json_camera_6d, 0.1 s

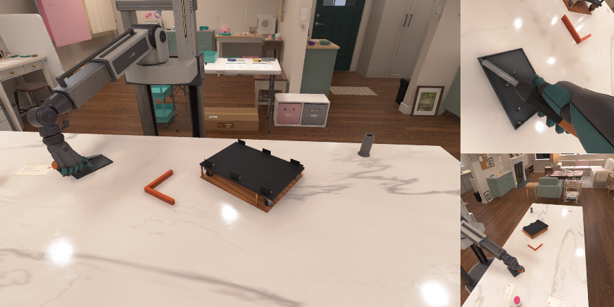R -620 75 971, -41 76 51, 87 49 -3, 0, tips 64 97 78, 21 42 86, 5 34 79, -11 32 75, -28 39 72. Base. Camera 573, -1 -86 -52
{"arm": {"position": [-0.620, 0.075, 0.971], "rotation": [0.274, -0.432, 0.859, 0.870, 0.492, -0.030], "gripper": 0.000, "thumb": [0.064, 0.097, 0.078], "index": [0.021, 0.042, 0.086], "middle": [0.005, 0.034, 0.079], "ring": [-0.011, 0.032, 0.075], "little": [-0.028, 0.039, 0.072]}, "base": [0.000, 0.000, 0.000]}

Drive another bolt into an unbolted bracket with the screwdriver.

{"arm": {"position": [-0.620, 0.075, 0.973], "rotation": [0.269, -0.430, 0.862, 0.871, 0.490, -0.028], "gripper": 0.000, "thumb": [0.064, 0.095, 0.080], "index": [0.021, 0.040, 0.081], "middle": [0.005, 0.034, 0.074], "ring": [-0.011, 0.032, 0.069], "little": [-0.028, 0.038, 0.069]}, "base": [0.000, 0.000, 0.000]}
